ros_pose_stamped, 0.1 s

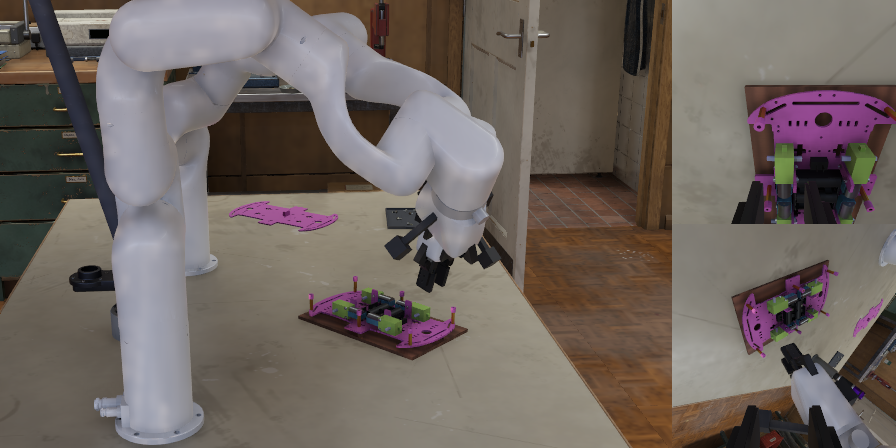R 481 -234 235, 1 75 -66, -50 58 64, 34. L 504 -40 106, -18 19 -96, -73 -68 0, 28. Camera 208 -1636 709, 8 95 -30, 100 -8 0
right_pose: {position: {x: 0.4807, y: -0.2335, z: 0.2346}, orientation: {x: -0.236, y: 0.881, z: 0.395, w: 0.110}}
right_gripper: {position: 0.0340}
left_pose: {position: {x: 0.5045, y: -0.0398, z: 0.1063}, orientation: {x: -0.909, y: 0.396, z: 0.122, w: 0.053}}
left_gripper: {position: 0.0282}

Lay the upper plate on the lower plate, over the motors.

right_pose: {position: {x: 0.4806, y: -0.2333, z: 0.2344}, orientation: {x: -0.235, y: 0.881, z: 0.395, w: 0.110}}
left_pose: {position: {x: 0.5044, y: -0.0399, z: 0.1066}, orientation: {x: -0.908, y: 0.398, z: 0.122, w: 0.054}}
